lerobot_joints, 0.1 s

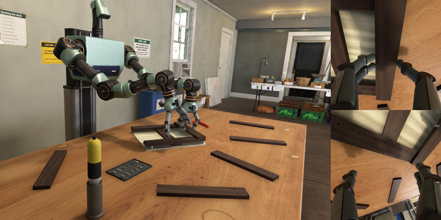R joints 49 -10 62 1 -94 -71, 700 -114 865, 28 16 -95, 18 96 21, 126, tips 0 -75 146, 12 74 147, -12 74 147. L joints 54 -14 42 -7 -96 -115, 657 91 807, 1 -4 -100, 58 81 -2, 45, tips 0 32 145, 12 -30 146, -12 -30 146. Torso joints 641. Base. Camera 1174 -1041 1168, -50 84 -21, 85 52 5
{"right_j1.pos": 48.9, "right_j2.pos": -10.0, "right_j3.pos": 61.6, "right_j4.pos": 0.8, "right_j5.pos": -93.6, "right_j6.pos": -71.2, "right_grip.pos": 100, "right_thumb_x.pos": 0.0, "right_thumb_y.pos": -74.9, "right_thumb_z.pos": 145.6, "right_index_x.pos": 11.5, "right_index_y.pos": 73.7, "right_index_z.pos": 146.7, "right_middle_x.pos": -11.5, "right_middle_y.pos": 73.7, "right_middle_z.pos": 146.7, "left_j1.pos": 54.4, "left_j2.pos": -14.1, "left_j3.pos": 42.0, "left_j4.pos": -6.8, "left_j5.pos": -96.0, "left_j6.pos": -115.0, "left_grip.pos": 36, "left_thumb_x.pos": 0.0, "left_thumb_y.pos": 31.9, "left_thumb_z.pos": 145.1, "left_index_x.pos": 11.5, "left_index_y.pos": -30.1, "left_index_z.pos": 146.5, "left_middle_x.pos": -11.5, "left_middle_y.pos": -30.3, "left_middle_z.pos": 146.4, "t1.pos": 640.6, "forward.pos": 0.0, "left.pos": 0.0, "turn_left.pos": 0.0}

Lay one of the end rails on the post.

{"right_j1.pos": 48.9, "right_j2.pos": -10.0, "right_j3.pos": 61.6, "right_j4.pos": 0.8, "right_j5.pos": -93.6, "right_j6.pos": -71.2, "right_grip.pos": 100, "right_thumb_x.pos": 0.0, "right_thumb_y.pos": -74.9, "right_thumb_z.pos": 145.6, "right_index_x.pos": 11.5, "right_index_y.pos": 73.6, "right_index_z.pos": 146.8, "right_middle_x.pos": -11.5, "right_middle_y.pos": 73.6, "right_middle_z.pos": 146.8, "left_j1.pos": 54.3, "left_j2.pos": -14.2, "left_j3.pos": 42.3, "left_j4.pos": -6.8, "left_j5.pos": -96.1, "left_j6.pos": -115.0, "left_grip.pos": 38, "left_thumb_x.pos": 0.0, "left_thumb_y.pos": 33.5, "left_thumb_z.pos": 145.1, "left_index_x.pos": 11.5, "left_index_y.pos": -31.3, "left_index_z.pos": 146.5, "left_middle_x.pos": -11.5, "left_middle_y.pos": -31.5, "left_middle_z.pos": 146.4, "t1.pos": 640.6, "forward.pos": 0.0, "left.pos": 0.0, "turn_left.pos": 0.0}
